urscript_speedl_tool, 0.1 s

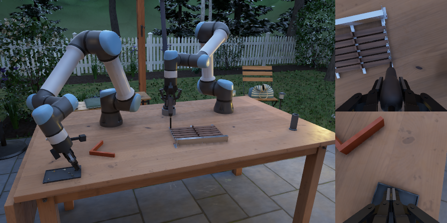R -398 582 965, 29 94 19, 58 -1 -82, 2. L 21 429 1435, 1 100 -2, -100 1 1, 34. Camera 612, 0 32 95, 100 -1 0

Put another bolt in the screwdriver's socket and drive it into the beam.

speedl(in_tool([0.014, -0.002, -0.044, 0.00, 0.00, 0.00]), a=5) # right
rq_move(255) # right
speedl(in_tool([-0.002, 0.004, 0.010, 0.00, 0.00, 0.00]), a=5) # left
rq_move(182) # left
